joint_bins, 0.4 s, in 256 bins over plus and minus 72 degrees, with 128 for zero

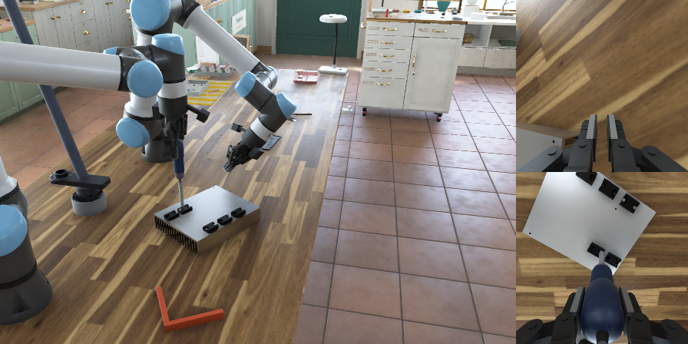R joints 39 -4 107 102 90 39, 326 -35 257, 0 -1 -100, 0 -100 1, 34. L joints 3 15 113 89 80 -36, 399 228 86, -62 -14 -77, 41 78 -47, 10. Camera 802 -1122 781, -20 87 -46, 97 22 0

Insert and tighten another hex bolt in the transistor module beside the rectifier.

128 128 128 128 128 128 72 109 116 140 144 140 85 31
